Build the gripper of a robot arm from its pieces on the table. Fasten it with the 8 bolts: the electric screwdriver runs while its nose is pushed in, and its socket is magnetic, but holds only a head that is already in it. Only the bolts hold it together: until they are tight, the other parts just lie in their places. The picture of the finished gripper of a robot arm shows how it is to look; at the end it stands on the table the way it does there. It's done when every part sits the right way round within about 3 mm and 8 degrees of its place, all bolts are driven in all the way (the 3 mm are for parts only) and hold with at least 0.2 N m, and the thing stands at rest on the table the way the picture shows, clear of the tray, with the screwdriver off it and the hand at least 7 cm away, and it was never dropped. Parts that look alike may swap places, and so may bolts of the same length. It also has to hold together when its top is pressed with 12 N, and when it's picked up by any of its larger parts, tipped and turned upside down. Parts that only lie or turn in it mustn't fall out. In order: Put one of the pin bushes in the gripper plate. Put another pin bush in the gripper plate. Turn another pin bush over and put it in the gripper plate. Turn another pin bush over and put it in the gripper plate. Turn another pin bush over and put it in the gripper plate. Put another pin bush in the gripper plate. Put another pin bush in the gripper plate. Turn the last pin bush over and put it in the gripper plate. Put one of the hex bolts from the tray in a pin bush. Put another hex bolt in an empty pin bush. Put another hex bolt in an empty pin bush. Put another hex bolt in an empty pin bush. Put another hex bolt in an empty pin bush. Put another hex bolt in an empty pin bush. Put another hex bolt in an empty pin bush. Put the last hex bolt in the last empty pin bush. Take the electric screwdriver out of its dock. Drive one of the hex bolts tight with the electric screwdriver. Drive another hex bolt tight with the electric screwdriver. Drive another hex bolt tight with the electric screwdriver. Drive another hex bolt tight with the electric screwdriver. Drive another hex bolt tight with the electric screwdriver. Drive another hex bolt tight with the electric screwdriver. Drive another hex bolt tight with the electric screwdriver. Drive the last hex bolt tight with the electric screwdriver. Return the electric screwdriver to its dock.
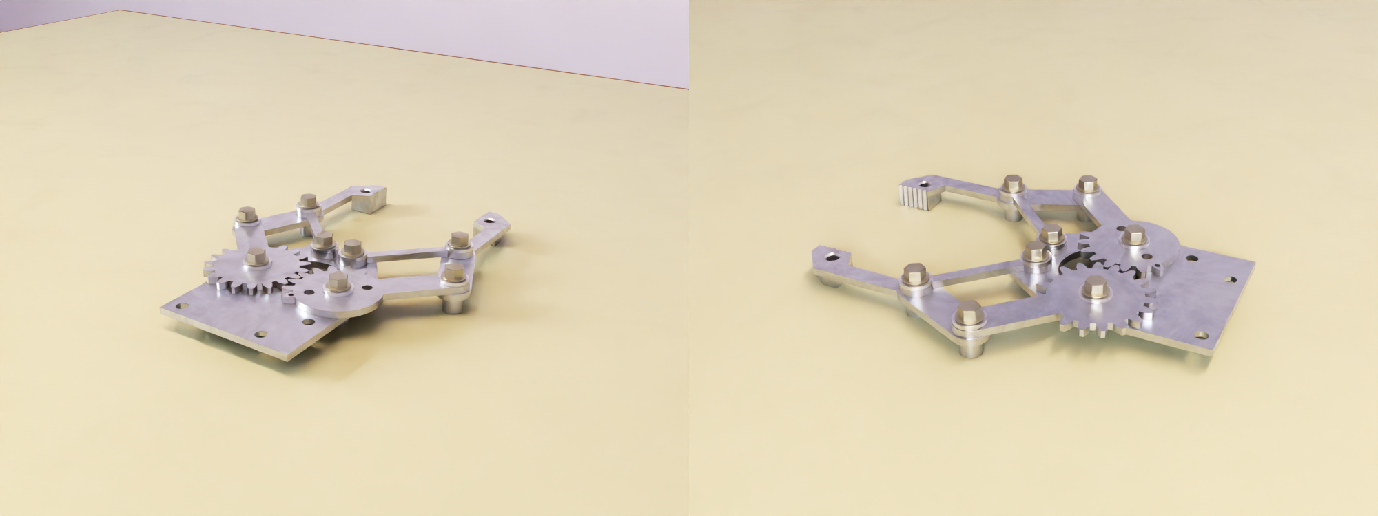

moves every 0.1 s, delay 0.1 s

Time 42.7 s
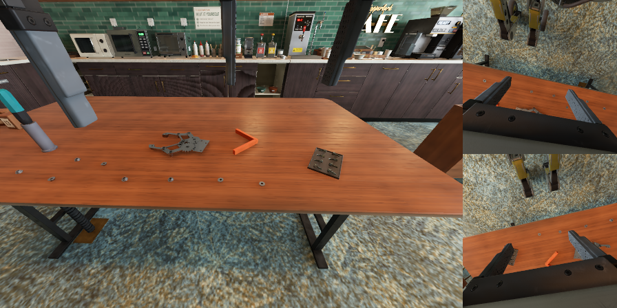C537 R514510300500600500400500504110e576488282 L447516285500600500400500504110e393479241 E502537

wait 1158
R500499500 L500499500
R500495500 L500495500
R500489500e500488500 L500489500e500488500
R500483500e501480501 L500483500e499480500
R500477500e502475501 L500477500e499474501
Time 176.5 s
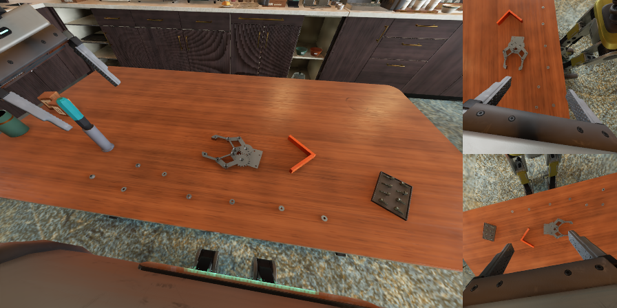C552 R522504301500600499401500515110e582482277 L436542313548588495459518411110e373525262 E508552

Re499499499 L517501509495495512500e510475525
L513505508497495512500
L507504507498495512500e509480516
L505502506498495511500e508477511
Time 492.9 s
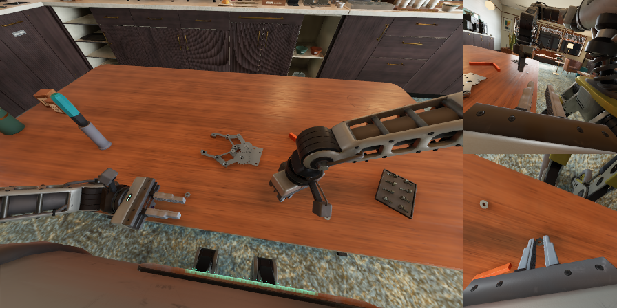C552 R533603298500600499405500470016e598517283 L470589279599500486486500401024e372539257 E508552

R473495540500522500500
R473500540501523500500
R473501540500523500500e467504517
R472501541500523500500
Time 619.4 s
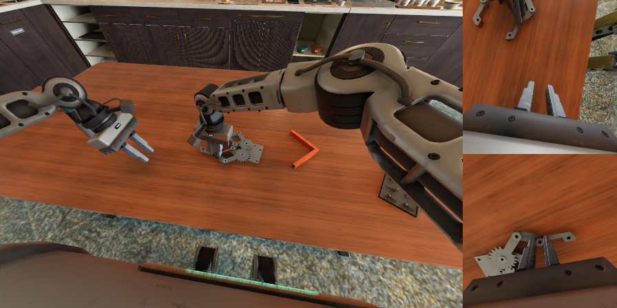C552 R485609335500600500405500532017e540526297 L437592319542590494486500401024e374540262 E508552

hold
hold
hold
hold
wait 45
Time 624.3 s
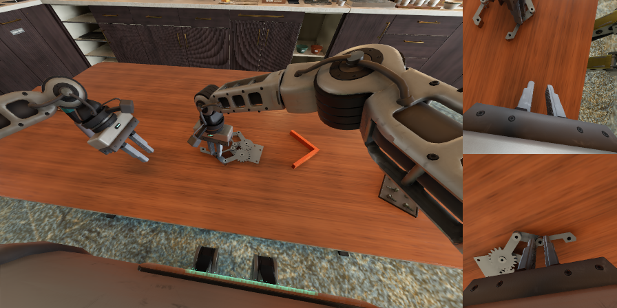C552 R485609335500600500405500532017e540526297 L437592319542590494486500401024e374540262 E508552

hold
hold
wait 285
R500501500
R501502500
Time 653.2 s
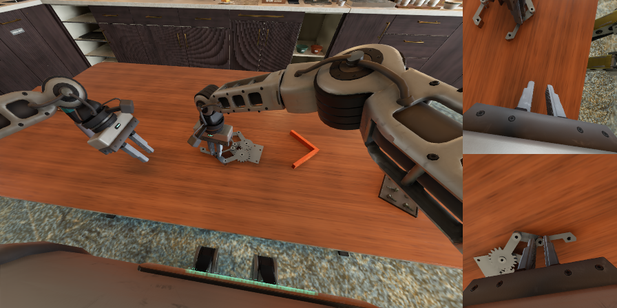C552 R485609335500600500405500532017e540526297 L437592319542590494486500401024e374540262 E508552

hold
R500501500500500500514
R500500500500500499507
hold
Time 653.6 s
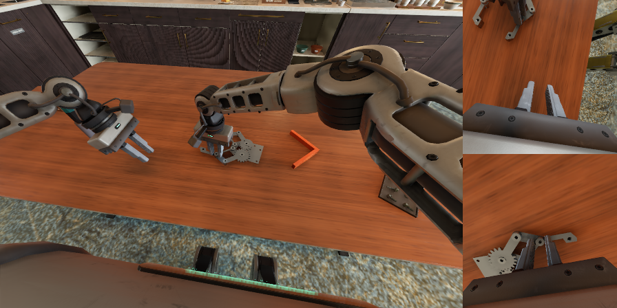C552 R486610335500600500405500532030e540527297 L437592319542590494486500401024e374540262 E508552

R500500500500500500500
R500497500
R500488500
R502477500500501501497
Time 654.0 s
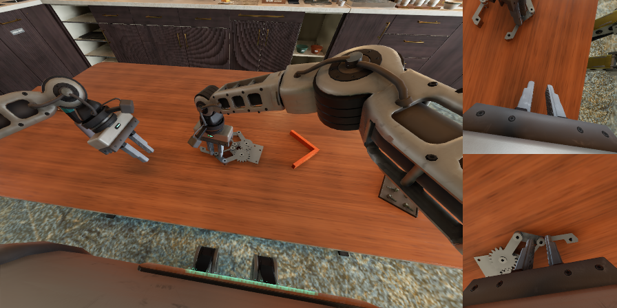C552 R486608335500600500405500532024e540525297 L437592319542590494486500401024e374540262 E508552

R509468500499503502500
R520468499498507504500
R535483498498512508500
R547497496497516511500
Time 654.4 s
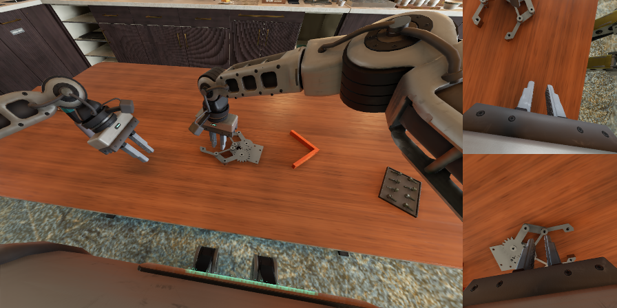C552 R492596335495600499408496539021e554516298 L437592319542590494486500401024e374540262 E508552

R552501495496517512500
R552499495496517512500
R551499496496517511500
R551500497496517511500
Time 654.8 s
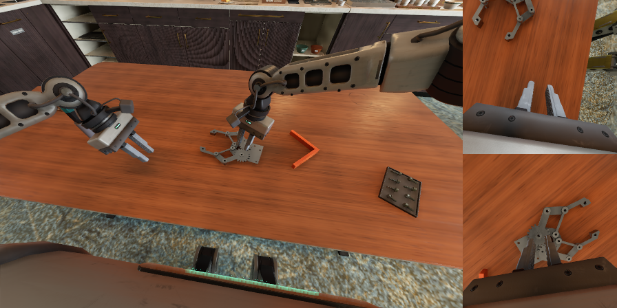C552 R517596332475597498425482564021e583516292 L437591319542590494486500401024e374540262 E508552

R551500497496517511500
R552499495496517511500
R551499493497517512500e546507464
R550500491497517512500
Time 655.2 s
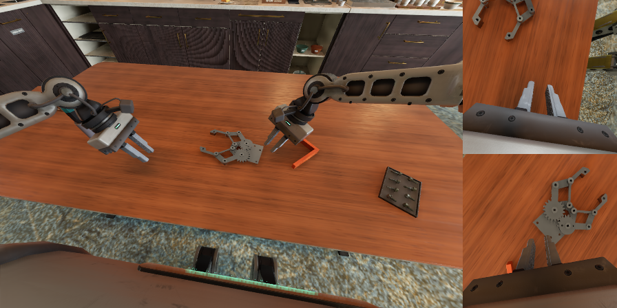C552 R539596330458591502449474582021e605520277 L437592319542590494486500401024e374540262 E508552

R549500490496517511500
R549500489496517511500
R549500489497518512500
R549501488497518512500
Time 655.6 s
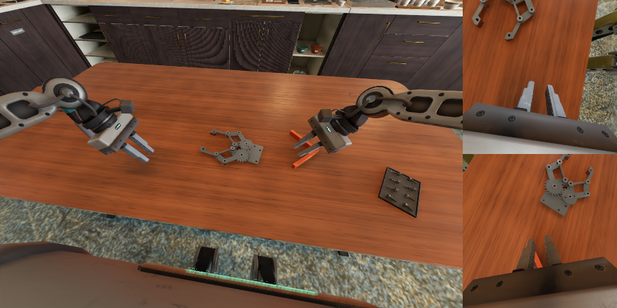C552 R558596326446583509473472592021e620525258 L437592319542590494486500401024e374540262 E508552

R549500487496517511500
R549499485496517511500
R549499483497517512500
R549499481497517512500
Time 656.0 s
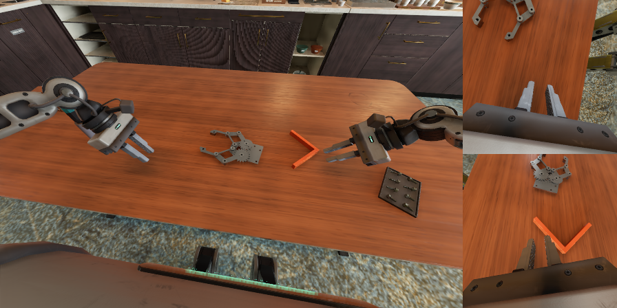C552 R580596320436574521503475597021e627529240 L437592319542590494486500401024e374540262 E508552

R548499480496517511500
R547499479496517511500
R548498479497517511500
R549498479497517512500
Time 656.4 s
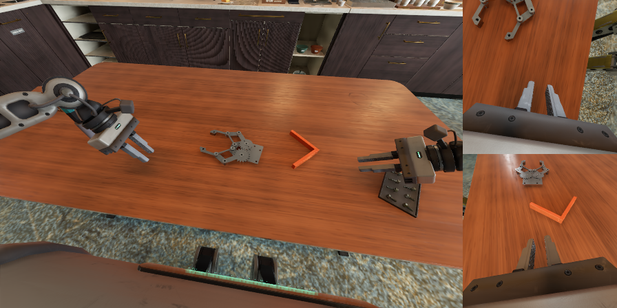C552 R601595311431563536532483593021e628530225 L437592319542590494486500401024e374540262 E508552

R549499479497517512500
R547502480497516511500
R544506482497515510500
R537510485497513508500
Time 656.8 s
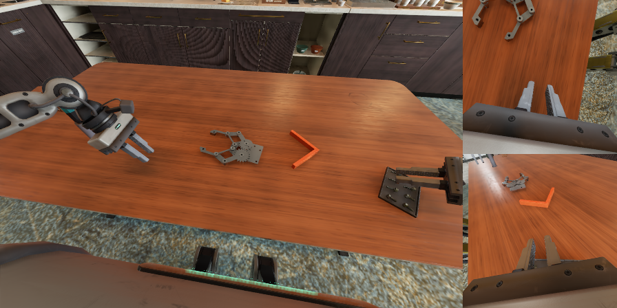C552 R624596301432552552559496581021e628530220 L437592319542590494486500401024e374540262 E508552

R523516490498508505500
R510519495499503502500
R503516499e500503513
R500512500
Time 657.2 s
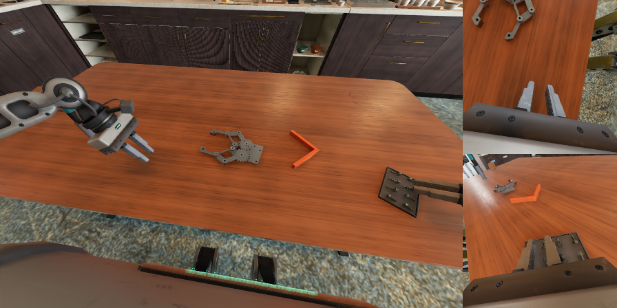C552 R631603298434550556565500576021e628532224 L437592319542590494486500401024e374540262 E508552

R500507501
R500505500
hold
hold
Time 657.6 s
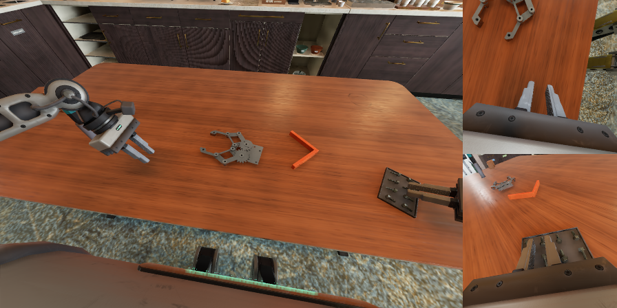C552 R631605298434550556565500576021e628533226 L437593319542590494486500401024e374540262 E508552

hold
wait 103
R498503502
R496507505500498501500
R495510506
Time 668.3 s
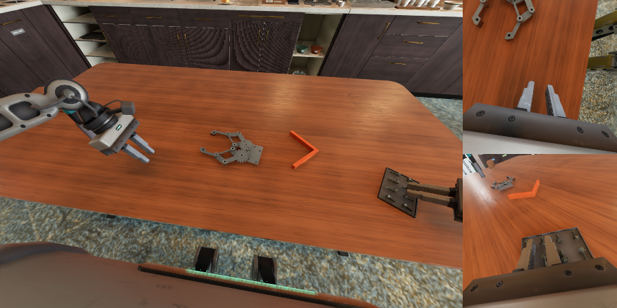C552 R630607299433550555564500577021e628534228 L437593319542590494486500401024e374540262 E508552

R497510505500498500500
R499508502
R499506500
R500504500
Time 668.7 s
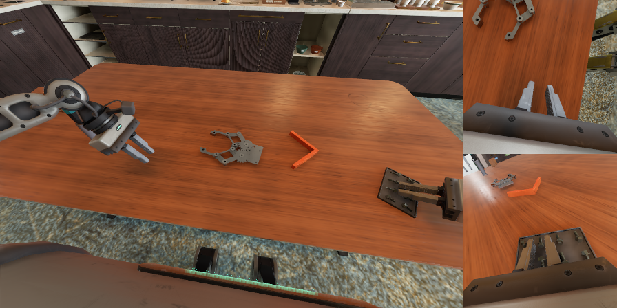C552 R629610300432550554563500578021e627537231 L437593319542590494486500401024e374540262 E508552

R500503500
R500502500
R500501500
R500501500
